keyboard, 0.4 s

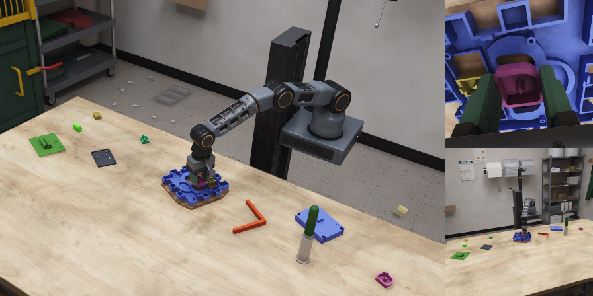R 1 1130 1492, 0 100 -1, -83 -1 -56, 42. Base. Camera 1964, 4 55 83, 100 -8 0

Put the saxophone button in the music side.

> d2 f9 w1 x10
